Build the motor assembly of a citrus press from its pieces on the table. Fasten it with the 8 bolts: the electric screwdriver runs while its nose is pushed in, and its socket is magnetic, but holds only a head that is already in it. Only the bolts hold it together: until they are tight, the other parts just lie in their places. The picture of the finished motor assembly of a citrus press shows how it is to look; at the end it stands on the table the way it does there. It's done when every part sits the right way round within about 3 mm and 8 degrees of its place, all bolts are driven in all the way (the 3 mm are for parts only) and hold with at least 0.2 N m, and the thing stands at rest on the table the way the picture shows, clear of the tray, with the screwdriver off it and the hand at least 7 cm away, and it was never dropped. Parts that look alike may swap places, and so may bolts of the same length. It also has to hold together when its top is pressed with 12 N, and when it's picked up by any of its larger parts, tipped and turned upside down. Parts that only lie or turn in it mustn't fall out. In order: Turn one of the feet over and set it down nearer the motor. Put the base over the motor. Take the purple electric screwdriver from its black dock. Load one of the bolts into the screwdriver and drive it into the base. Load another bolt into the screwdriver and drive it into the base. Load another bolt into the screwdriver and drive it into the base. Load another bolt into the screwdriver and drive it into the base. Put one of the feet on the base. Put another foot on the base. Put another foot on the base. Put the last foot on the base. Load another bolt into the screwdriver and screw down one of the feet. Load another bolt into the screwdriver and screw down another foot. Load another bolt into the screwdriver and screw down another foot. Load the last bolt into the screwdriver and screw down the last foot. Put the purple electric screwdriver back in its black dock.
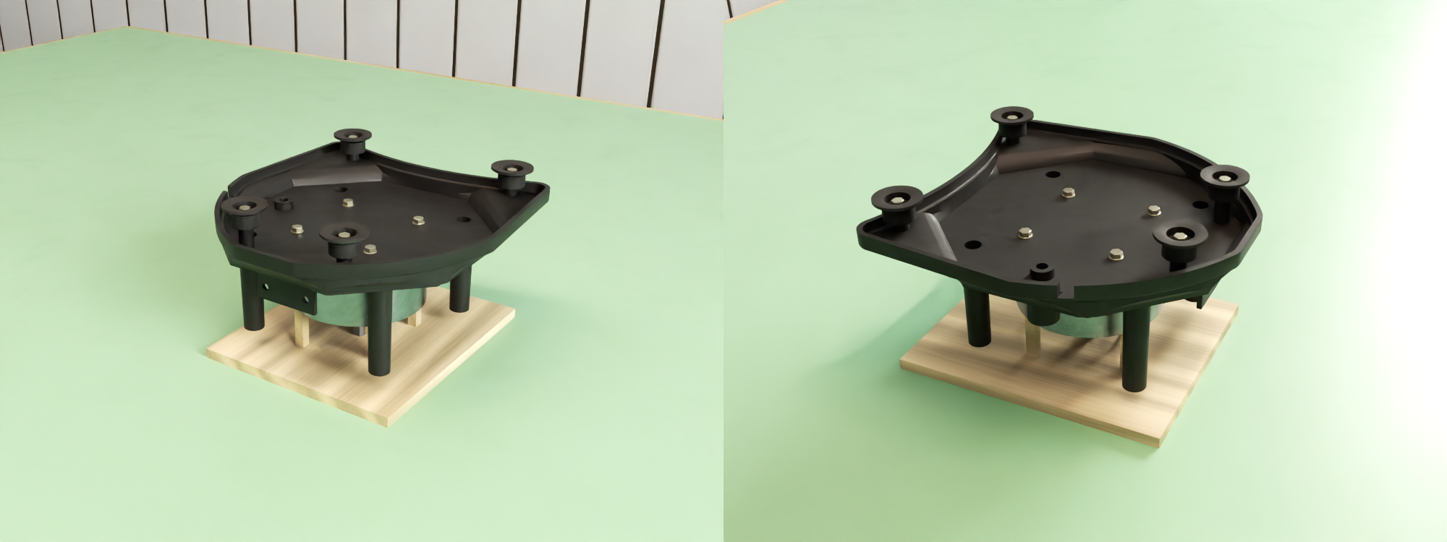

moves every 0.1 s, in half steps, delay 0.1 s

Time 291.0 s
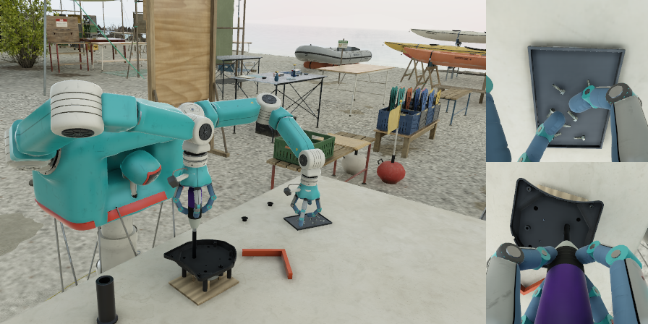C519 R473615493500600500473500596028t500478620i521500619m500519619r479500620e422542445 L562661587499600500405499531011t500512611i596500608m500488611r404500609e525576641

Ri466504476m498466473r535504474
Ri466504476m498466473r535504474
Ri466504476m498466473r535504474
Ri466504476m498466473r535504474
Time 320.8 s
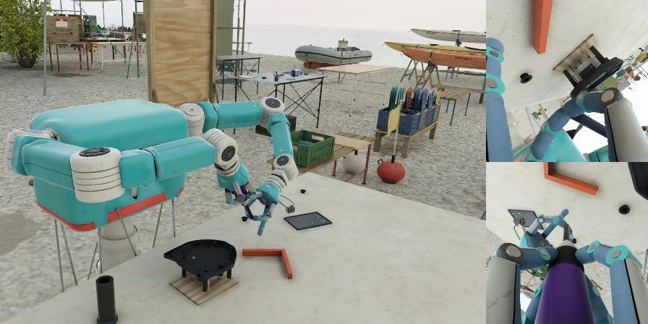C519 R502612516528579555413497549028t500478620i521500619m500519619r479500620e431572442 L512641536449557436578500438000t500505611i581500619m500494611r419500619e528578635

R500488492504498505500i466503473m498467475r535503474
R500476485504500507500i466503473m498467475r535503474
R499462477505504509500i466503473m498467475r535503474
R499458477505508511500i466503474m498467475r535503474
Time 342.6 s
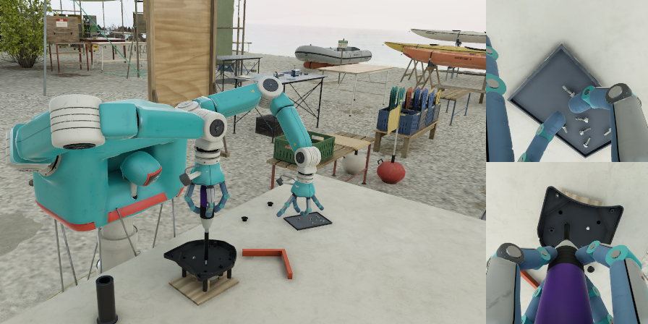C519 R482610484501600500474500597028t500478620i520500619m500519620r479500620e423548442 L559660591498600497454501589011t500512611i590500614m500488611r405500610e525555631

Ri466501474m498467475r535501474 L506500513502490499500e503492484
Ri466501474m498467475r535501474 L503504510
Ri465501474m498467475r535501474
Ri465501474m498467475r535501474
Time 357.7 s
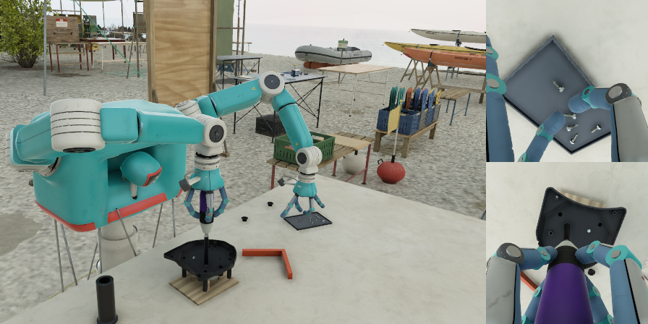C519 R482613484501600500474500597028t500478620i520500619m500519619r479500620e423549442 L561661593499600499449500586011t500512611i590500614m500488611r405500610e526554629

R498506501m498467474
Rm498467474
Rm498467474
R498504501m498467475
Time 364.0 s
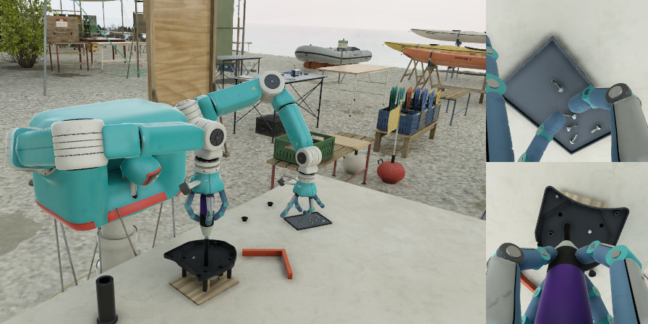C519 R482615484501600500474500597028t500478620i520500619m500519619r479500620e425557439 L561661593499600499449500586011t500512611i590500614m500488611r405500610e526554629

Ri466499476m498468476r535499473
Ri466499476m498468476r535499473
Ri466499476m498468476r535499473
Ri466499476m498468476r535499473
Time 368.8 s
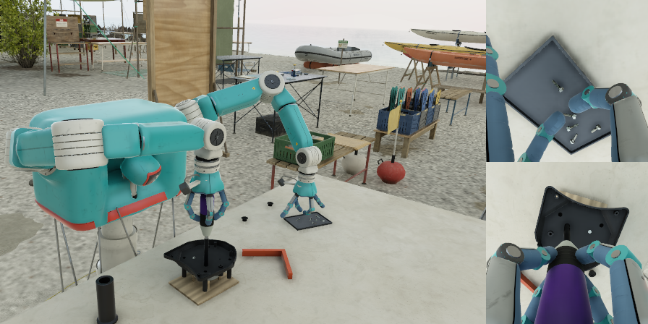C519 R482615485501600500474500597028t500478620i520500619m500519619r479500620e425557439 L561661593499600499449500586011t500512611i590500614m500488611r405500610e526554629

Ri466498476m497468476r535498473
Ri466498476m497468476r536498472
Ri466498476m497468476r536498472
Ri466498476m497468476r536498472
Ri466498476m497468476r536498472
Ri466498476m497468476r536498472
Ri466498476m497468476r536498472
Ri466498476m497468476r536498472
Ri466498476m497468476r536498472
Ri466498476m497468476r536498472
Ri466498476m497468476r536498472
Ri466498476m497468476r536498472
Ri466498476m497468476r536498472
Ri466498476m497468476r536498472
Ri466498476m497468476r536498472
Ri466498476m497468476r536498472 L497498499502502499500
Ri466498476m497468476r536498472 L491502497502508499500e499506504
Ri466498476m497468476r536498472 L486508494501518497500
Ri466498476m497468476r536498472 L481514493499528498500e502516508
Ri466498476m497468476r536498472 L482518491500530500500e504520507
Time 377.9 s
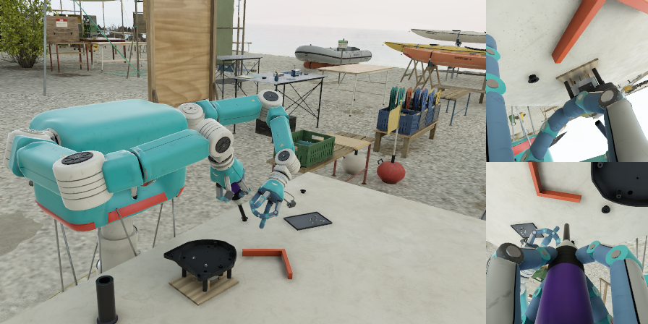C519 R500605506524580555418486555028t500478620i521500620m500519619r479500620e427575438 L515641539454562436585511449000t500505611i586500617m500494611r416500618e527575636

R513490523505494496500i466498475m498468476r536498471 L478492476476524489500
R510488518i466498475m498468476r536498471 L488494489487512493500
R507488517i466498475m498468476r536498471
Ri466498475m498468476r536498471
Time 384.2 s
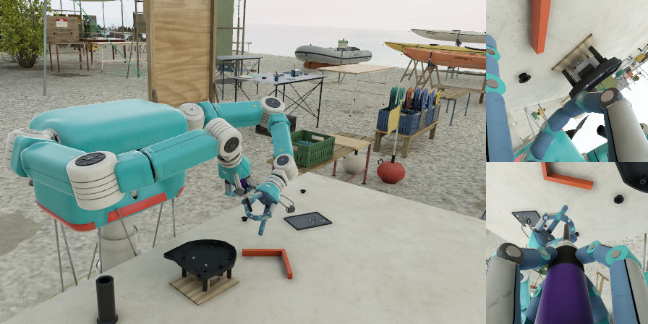C519 R503604511524578558416486553028t500478620i521500619m500519619r479500620e430575441 L513641536450557435579500439000t500505611i586500617m500494611r414500617e528578635

Ri466497474m498468476r535497472
Ri466497474m498468476r535497472
Ri466497474m498468476r535497472
Ri466497474m498468476r535497472
Ri466497474m498468476r535497472
Ri466497474m498468476r535497472
Ri466497474m498468476r535497472
Ri466497474m498468476r535497472
Ri466497474m498468476r535497472
Ri466497474m498468476r535497472
Ri466497474m498468476r535497472
Ri466497474m498468476r535497472
Ri466497474m498468476r535497472
Ri466497474m498468476r535497472
Ri466497474m498468476r535497472
Ri466497474m498468476r535497472
Ri466497474m498468476r535497472
R499500503i466497474m498468476r535497472
R498506507i466497474m498468476r535497472
R497512511i466497474m498468476r535497472
R498516513500502500500i466497474m498468476r535497472
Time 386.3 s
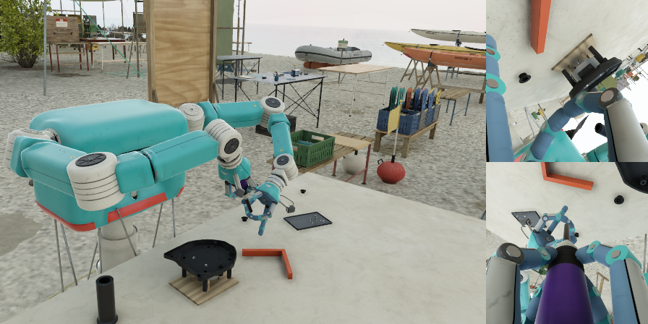C519 R503605511524578558416486553028t500478620i521500619m500519619r479500620e431576441 L513641536450557435579500439000t500505611i586500617m500494611r414500617e528578635

R500516513i466497474m498468476r535497472
R501512510i466497474m498468476r535497472
R502508508i466497474m498468476r535497472
R500502506i466497474m498468476r535497472 L499494503
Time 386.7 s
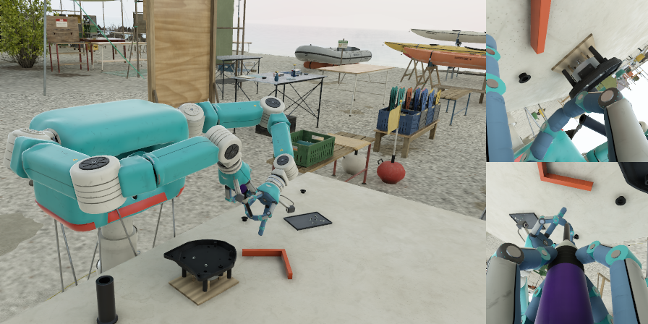C519 R503610514524578558417486554028t500478620i521500619m500519619r479500620e431578442 L513641536450557435579500439000t500505611i586500617m500494611r414500617e528578635

R499498503i466497474m498468476r535497472
Rt500524485i466497474m498468476r535497472
Ri466497474m498468476r535497472
Ri466497474m498468476r535497472
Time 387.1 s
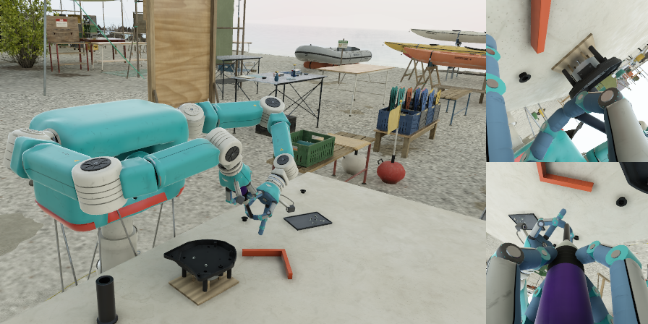C519 R503610514524578558417486554028t500478620i521500619m500519619r479500620e432579442 L513640536450557435579500439000t500505611i586500617m500494611r414500617e528578635

Ri466497474m498468476r535497472 L498498501
Ri466497474m498468476r535497472
Ri466497474m498468476r535497472
Ri466497474m498468476r535497472
Ri466497474m498468476r535497472
Ri466497474m498468476r535497472
Ri466497474m498468476r535497472
R499494503501500502500i466497474m498468476r535497472
R499496503i466497474m498468476r535497472
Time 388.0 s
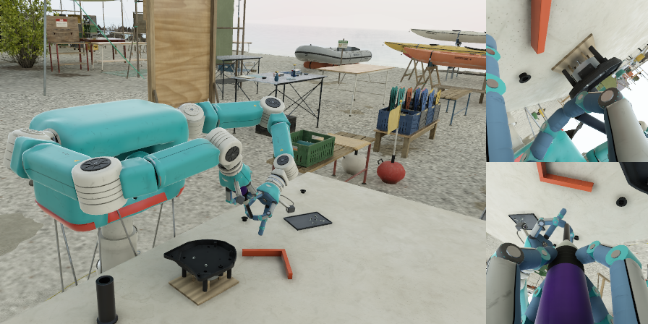C519 R503610514524578558417486554028t500478620i521500619m500519619r479500620e432579443 L513641536450557435579500439000t500505611i586500617m500494611r414500617e528578635

R497496503i466497474m498468476r535497472
R497498503i466497474m498468476r535497472
R499498503i466497474m498468476r535497472
R499498504i466497474m498468476r535497472
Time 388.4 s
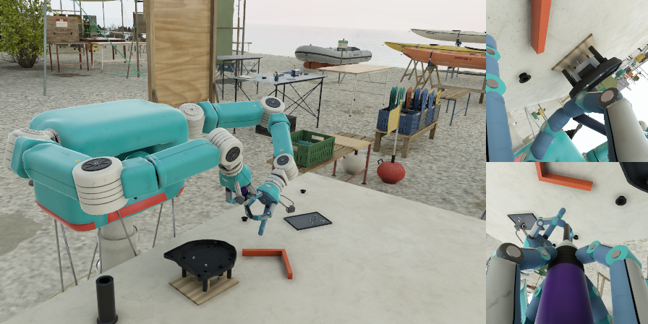C519 R503611515523578558417485554028t500478620i521500619m500519619r479500620e432579443 L513641536450557435579500439000t500505611i586500617m500494611r414500617e528578635

R499500504i466497474m498468476r535497472
R497500505499500498500i466497474m498468476r535497472 Lm500505496
R495496504499502496500i466497474m498468476r535497472
R493494504496502495500i466497474m498468476r535497472
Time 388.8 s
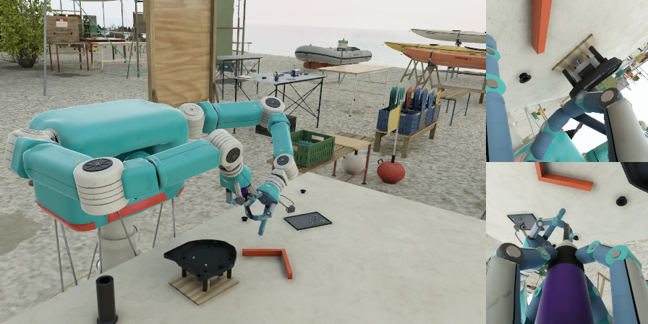C519 R503611515525578557417486554028t500478620i521500619m500519619r479500620e432579443 L513641536450557435579500439000t500505611i586500617m500494611r414500617e528578635

R490496507496502495500i466497474m498468476r535497472
R492496507496502495500i466497474m498468476r535497472
Ri466497474m498468476r535497472
R498492501501500502500i466497474m498468476r535497472
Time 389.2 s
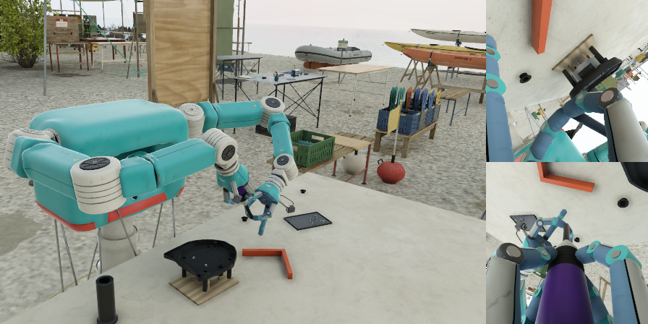C519 R502611516528579555417490556028t500478620i521500619m500519619r479500620e431578442 L513641536449557435579500439000t500505611i586500617m500494611r414500617e528578635

R500486494503498503500i466497474m498468476r535497472
R502476485504496505500i466497474m498468476r535497472
R501466477504496505500i466497474m498468476r535497472
R502464479i466497474m498468476r535497472
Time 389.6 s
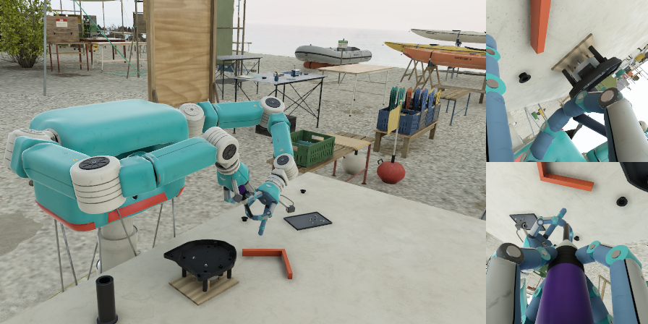C519 R502609514524578557417487554028t500478620i521500619m500519619r479500620e431577442 L513640536450557435579500439000t500505611i586500617m500494611r414500617e528578635

R500470485i466497474m498468477r535497473
R498478492i466497474m498468477r535497473
Ri466497474m498468477r535497473
Ri466497474m498468476r535497472
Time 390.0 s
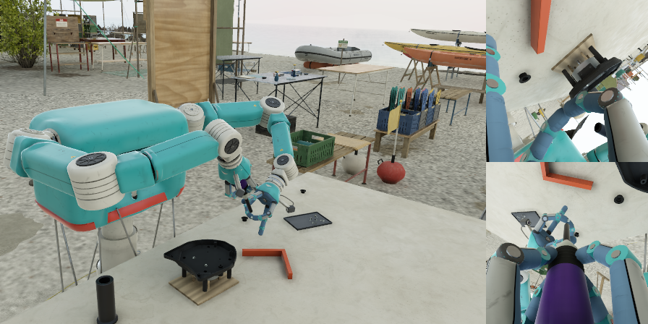C519 R503604511524578558417486553028t500478620i521500619m500519619r479500620e430575441 L513641536450557435579500439000t500505611i586500617m500494611r414500617e528578635

Ri466497474m498468477r535497473
Ri466497474m498468477r535497473
Ri466497474m498468477r535497473
Ri466497474m498468477r535497473
Ri466497474m498468477r535497473
Ri466497474m498468477r535497473
Ri466497474m498468477r535497473
Ri466497474m498468477r535497473
Ri466497474m498468477r535497473
Ri466497474m498468477r535497473
Ri466497474m498468477r535497473
Ri466497474m498468477r535497473
Ri466497474m498468477r535497473
Ri466497474m498468477r535497473
Ri466497474m498468477r535497473
Ri466497474m498468477r535497473
Ri466497474m498469477r535497473
Ri466497474m498469477r535497473 Lm500505497
Ri466497474m498469477r535497473
Ri466497474m498468477r535497473
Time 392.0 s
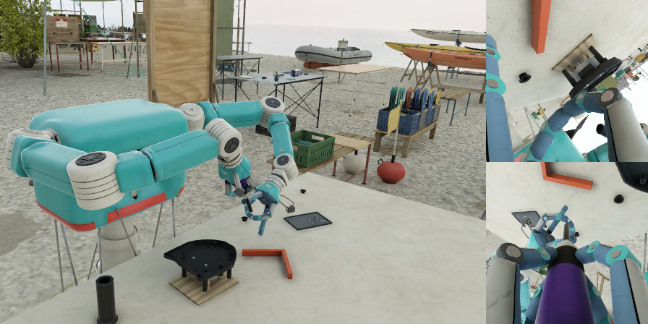C519 R503604511524578558417486553028t500478620i521500619m500519619r479500620e430575441 L513641536450557435579500439000t500505611i586500617m500494611r414500617e528578635

Ri466497474m498468477r535497473 Lt500497497
Ri466497474m498469477r535497473
Ri466497474m498469477r535497473
Ri466497474m498469477r535497473
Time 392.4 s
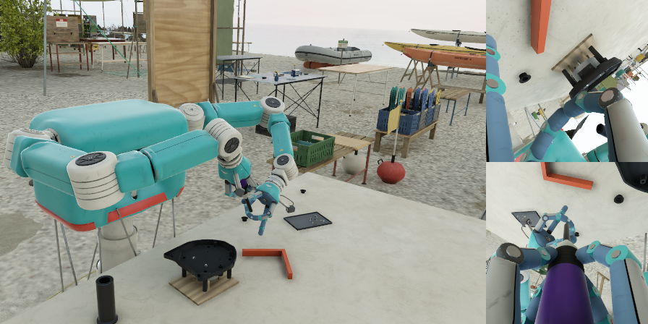C519 R503604511524578558417486553028t500478620i521500619m500519619r479500620e430575441 L513641536450557435579500439000t500505611i586500617m500494611r414500617e528578635

Ri466497474m498469477r535497473
Ri466497474m498469477r535497473
Ri466497474m498469477r535497473
Ri466497474m498469477r535497473
Ri466497474m498469477r535497473
Ri466497474m498469477r535497473 Lm500505496
Ri466497474m499469477r535497473
Ri466497474m499469477r535497473
Ri466497474m499469477r535497473
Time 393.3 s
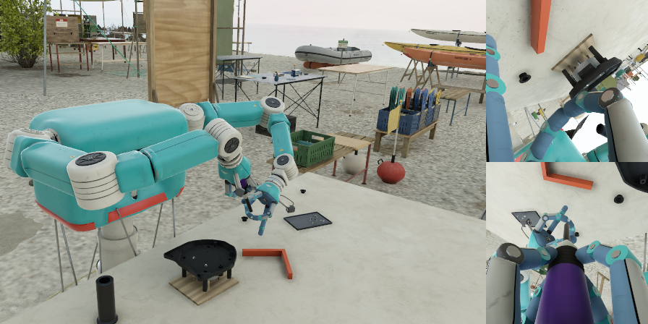C519 R503604511524578558417486553028t500478620i521500619m500519619r479500620e430575441 L513641536450557435579500439000t500505611i586500617m500494611r414500617e528578635

Ri466497474m499469477r535497473
Ri466497474m499469477r535497473
Ri466497474m499469477r535497473
Ri466497474m499469477r535497473
Ri466497474m499469477r535497473
Ri466497474m499469477r535497473
Ri466497474m499469477r535497473
Ri466497474m499469477r535497473
Ri466497474m499469477r535497473
Ri466497474m499469477r535497473
Ri466497474m499469477r535497473
R499496503499498498500i466497474m499469477r535497473 Lt500498498
R499500504i466497474m499469477r535497473
R498508507i466497474m499469477r535497473
R499514511i466497474m499469477r535497473 Lt500497498
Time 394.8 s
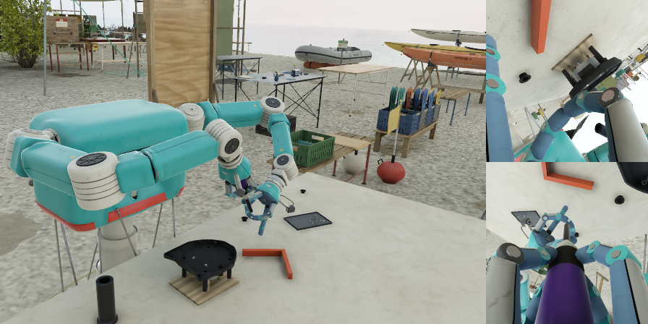C519 R503605511524578558416487553028t500478620i521500619m500519619r479500620e431576441 L513641536450557435579500439000t500506611i586500617m500494611r414500617e528578635

R499514511i466497474m499469477r535497473
R499514511i466497474m499469477r535497473
R500512508i466497474m499469477r535497473
R500508508i466497474m499469477r535497473
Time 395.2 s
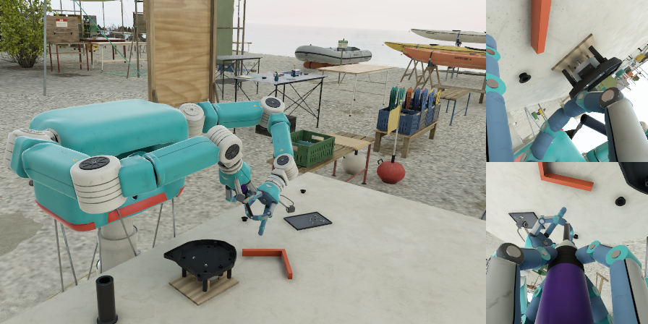C519 R503610514524578558416486553028t500478620i521500619m500519619r479500620e431578442 L513641536450557435579500439000t500506611i586500617m500494611r414500617e528578635

R500504508i466497474m499469477r535497473
Ri466497474m499469477r535497473
R499496503i466497474m499469477r535497473
Ri466497474m499469477r535497473
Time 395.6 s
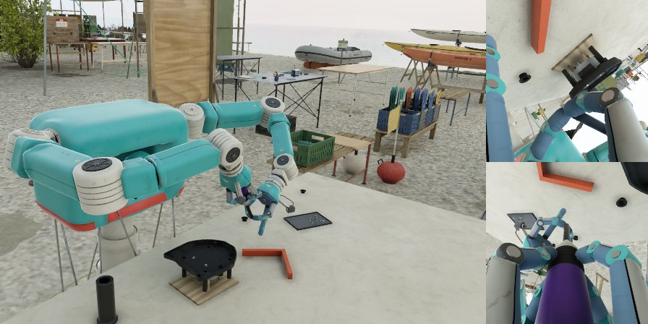C519 R504611515524578558416486553028t500478620i521500619m500519619r479500620e432579443 L513641536450557435579500439000t500506611i586500617m500494611r414500617e528578635

Ri466497474m499469477r535497473
Ri466496474m499469477r535497473
Ri466496474m499469477r535497473
Ri466496474m499469477r535497473
Ri466496474m499469477r535497473
Ri466496473m499469477r535496473
Ri466496473m499469477r535496473
Ri466496473m499469477r535496473
R499496503500498500500i466496474m499469477r535496473
Ri466496474m499469477r535496473
R497496503i466496473m499469477r535496473
R496496501i466496473m499469477r535496473
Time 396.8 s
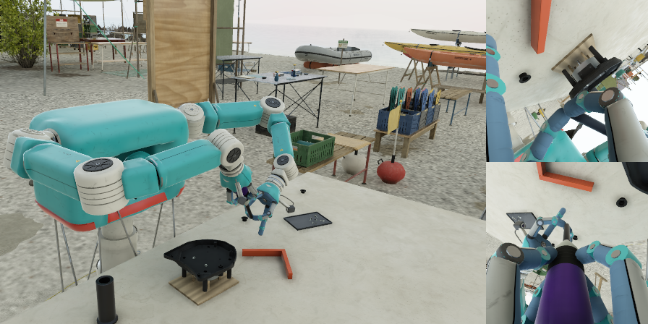C519 R503611515523578558415486552028t500478620i521500619m500519619r479500620e432579443 L513641536450557435579500439000t500506611i586500617m500494611r414500617e528578635

R498498501i466496473m499469477r535496473
R499498503i466496473m499469477r535496473
R499498504i466496473m499469477r535496473
R500498506499500498500i466496474m499469477r535496473
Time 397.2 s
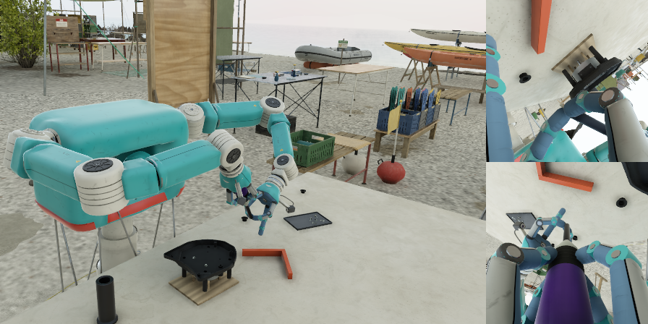C519 R504612515523578558416486552028t500478620i521500619m500519619r479500620e432579443 L513641536450557435579500439000t500506611i586500617m500494611r414500617e528578635

R496498508499500496500i466496474m499469477r535496473
R492496509496502495500i466496474m499469477r535496473
R492496507496502495500i466496474m499469477r535496473 L497492499
R492498509496502495500i466496474m499469477r535496473
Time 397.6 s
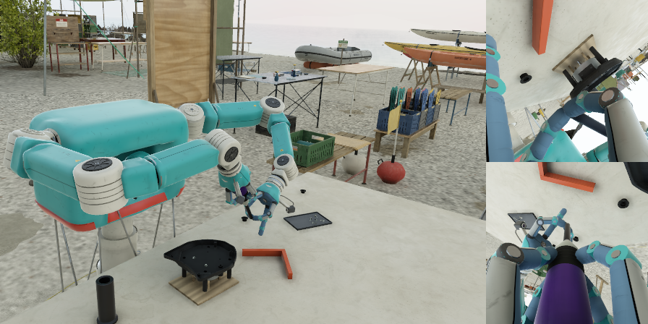C519 R503611516526578556416490553028t500478620i521500619m500519619r479500620e432578442 L513641536450557435579500439000t500506611i586500617m500494611r414500617e528578635

R494498508i466496474m499469477r535496473
Ri466496474m499469477r535496473
R497492499503498501500i466496474m499469477r535496473
R500486492504498505500i466496474m499469477r535496473
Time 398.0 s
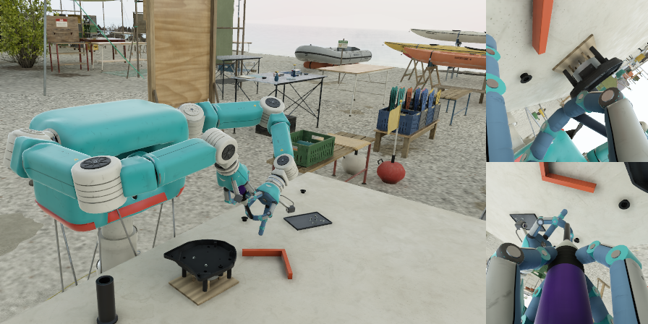C519 R502611516526578556416490553028t500478620i521500619m500519619r479500620e431578442 L513640536449557435579500439000t500506611i586500617m500494611r414500617e528578635

R500472481504498507500i466496474m499469477r535496473
R500458475504498505500i466496474m499469477r535496473
R499460477i466496474m499469477r535496473
R498472486i466496474m499469477r535496473 L498498501
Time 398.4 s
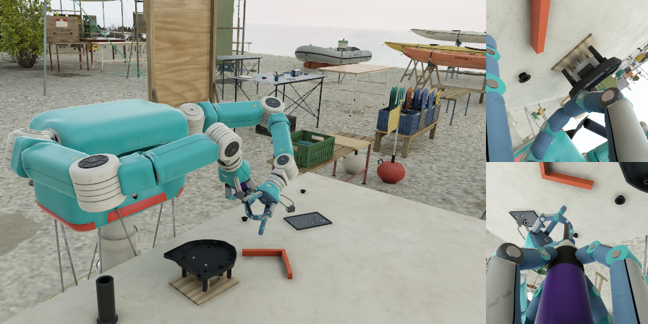C519 R503605512523578558416487552028t500478620i521500619m500519619r479500620e431576441 L513640536450557435579500439000t500506611i586500617m500494611r414500617e528578635

R496482495i466496473m499469477r535496473
Ri466496473m499469477r535496473
Ri466496474m499469477r535496473
Ri466496474m499469477r535496473
Ri466496473m499469477r535496473
Ri466496473m499469477r535496473
Ri466496473m499469477r535496473
Ri466496474m499469477r535496473
Ri466496474m499469477r535496473
Ri466496473m499469477r535496473
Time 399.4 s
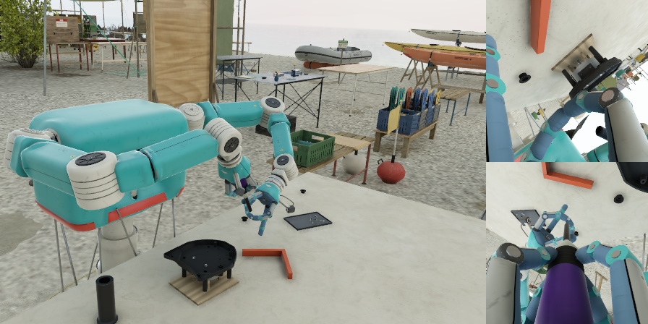C519 R502604511523578558416487552028t500478620i521500619m500519619r479500620e430575441 L513641536450557435579500439000t500506611i586500617m500494611r414500617e528578635

Ri466496473m499469477r535496473
Ri466496473m499469477r535496473
Ri466496473m499469477r535496473
Ri466496473m499469477r535496473
Ri466496473m499469477r535496473
Ri466496473m499469477r535496473
Ri466496473m499469477r535496473
Ri466496473m499469477r535496473
Ri466496473m499469477r535496473
Ri466496473m499469477r535496473
Ri466496473m499469477r535496473
Ri466496473m499469477r535496473
Ri466496473m499469477r535496473
Ri466496473m499469477r535496473
Ri466496473m499469477r535496473
Ri466496473m499469477r535496473
Ri466496473m499469477r535496473
Ri466496473m499469477r535496473
Ri466496473m499469477r535496473
Ri466496473m499469477r535496473
Ri466496473m499469477r535496473
Ri466496473m499469477r535496473
Ri466496473m499469477r535496473
Ri466496473m499469477r535496473
Ri466496473m499469477r535496473
Ri466496473m499469477r535496473
Ri466496473m499469477r535496473
Rt500525485i466496473m499469477r535496473
Ri466496473m499469477r535496473
Ri466496473m499469477r535496473
Ri466496473m499469477r535496473
Ri466496473m499469477r535496473
Ri466496473m499469477r535496473
Ri466496473m499469477r535496473
Ri466496473m499469477r535496473
Ri466496473m499469477r535496473
R499498503499498498500i466496473m499469477r535496473
R499504504498494494500i466496473m499469477r535496473
R500510506497488490500i466496473m499469477r535496473
R499514509496482487500i466496473m499469477r535496473
R499514509494482487500i466496473m499469477r535496473
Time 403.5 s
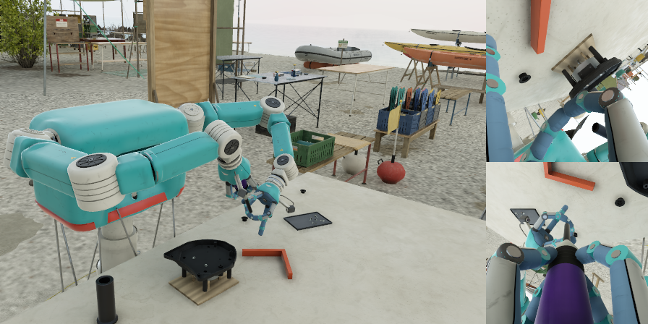C519 R503606512523578558412492547028t500478620i521500619m500519619r479500620e431578441 L513641536450557435579500439000t500506611i586500617m500494611r414500617e528578635

R500514508494486487500i466496473m499469477r535496473
R501510510497490490500i466496473m499469477r535496473
R499508511i466496473m499469477r535496473
R500504508i466496473m499469477r535496473
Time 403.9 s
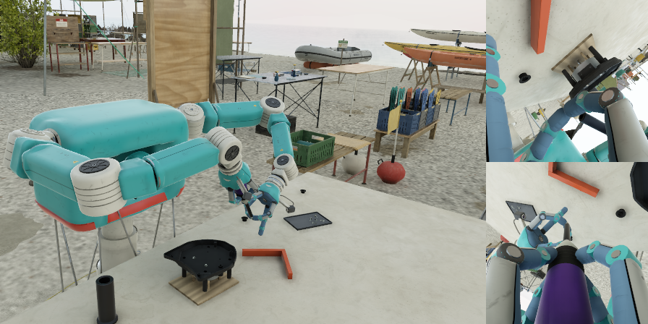C519 R503610514524578559407500538028t500478620i521500619m500519619r479500620e432580442 L513641536450557435579500439000t500506611i586500617m500494611r414500617e528578635

R499500504i466496473m499469477r535496473
Ri466496473m499469477r535496473
R498496501i466496473m499469477r535496473
Ri466496473m499469477r535496473
Ri466496473m499469477r535496473
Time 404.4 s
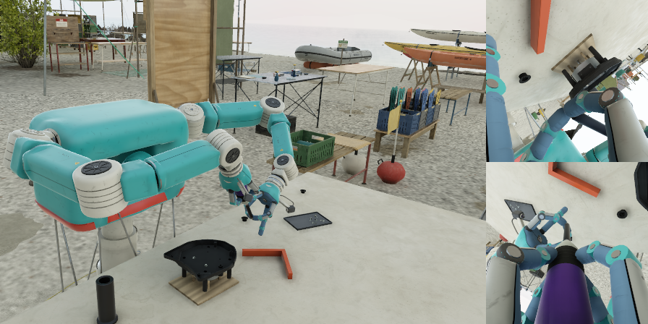C519 R503611514524578558407500538028t500478620i521500619m500519619r479500620e432580443 L513641536450557435579500439000t500506611i586500617m500494611r414500617e528578635

Ri466496473m499469477r535496473
Ri466496473m499469477r535496473
Ri466496473m499469477r535496473
Ri466496473m499469477r535496473
Ri466496473m499469477r535496473
Ri466496473m499469477r535496473
Ri466496473m499469477r535496473
R498496501i466496473m499469477r535496473
R499498503i466496473m499469477r535496473
Ri466496473m499469477r535496473
R499498504i466496473m499469477r535496473
Ri466496473m499469477r535496473
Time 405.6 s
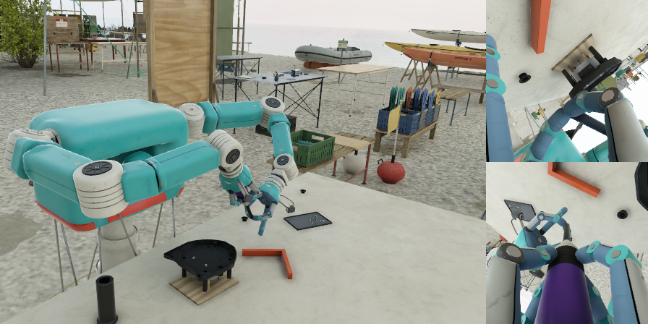C519 R504612515524578558407500538028t500478620i521500619m500519619r479500620e432581443 L513641536450557435579500439000t500506611i586500617m500494611r414500617e528578635

R499498503i466496473m499469477r535496473
R499498503i466496473m499469477r535496473 L498494501
R497498505497500497500i466496473m499469477r535496473
R494498508496500495500i466496474m499469477r535496473 L498494501
R490498509496502495500i466496473m499469477r535496473
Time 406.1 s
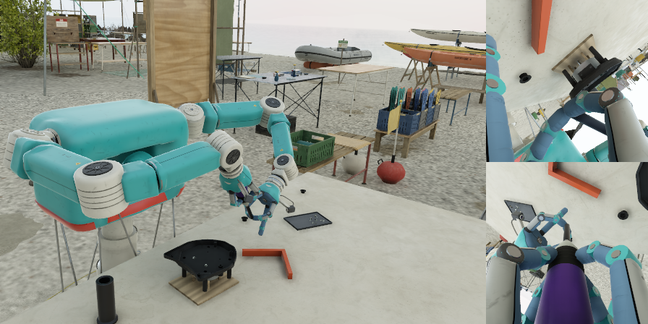C519 R504612515525578558408501538028t500478620i521500619m500519619r479500620e432580443 L513641536450557435579500439000t500506611i586500617m500494611r414500617e528578635

R492498509496502495500i466496473m499469477r535496473
Ri466496473m499469477r535496473
R497496503i466496473m499469477r535496473
R499492496501498502500i466496474m499469477r535496473
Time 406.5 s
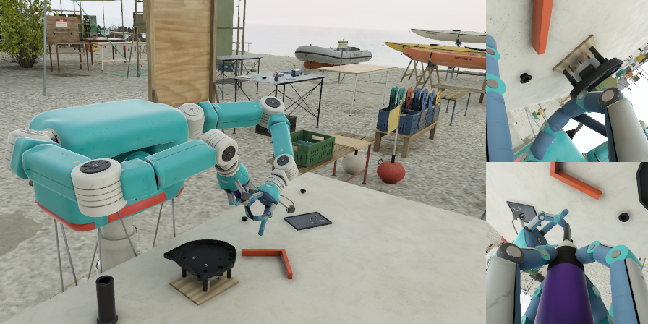C519 R503612516528578556408505539028t500478620i521500619m500519619r479500620e431579442 L513641536450557435579500439000t500506611i586500617m500494611r414500617e528578635

R499484490504500507500i466496474m499469477r535496473
R499470484509510514500i466496473m499469477r535496473
R499458477510520520500i466496473m499469477r535496473
R500460479508522518500i466496474m499469477r535496473
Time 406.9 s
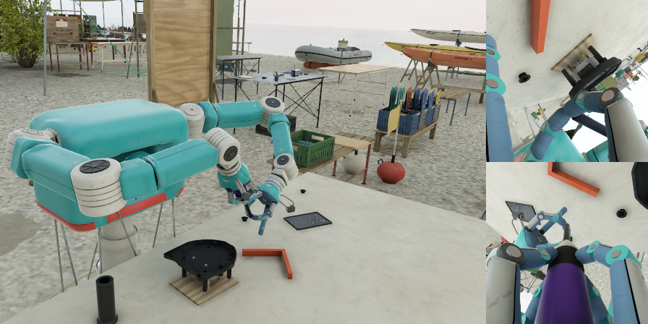C519 R503607513524578558411494545028t500478620i521500619m500519619r479500620e431578441 L513640536450557435579500439000t500506611i586500617m500494611r414500617e528578635

R498470488505518515500i466496474m499469477r535496473 L498498501
R499482496502510508500i466496474m499469477r535496473
R498490501i466496473m499469477r535496473
Ri466496473m499469477r535496473
